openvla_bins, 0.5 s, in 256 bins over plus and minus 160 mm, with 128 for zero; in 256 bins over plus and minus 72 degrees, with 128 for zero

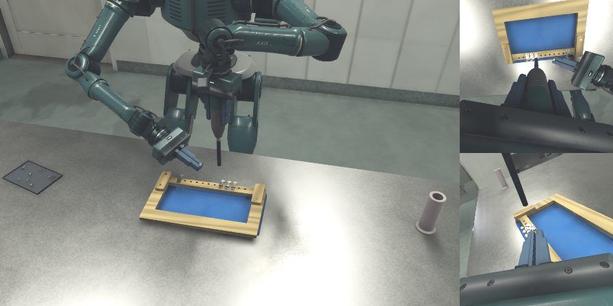R -91 34 1199, 79 57 -21, -56 54 -63, 2. L -30 -91 1065, 1 79 61, -86 -31 41, 36. Base. Camera 832, 0 -80 -61

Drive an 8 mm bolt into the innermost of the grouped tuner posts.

166 138 114 122 128 125 0 128 133 131 128 117 119 2 128 128 128
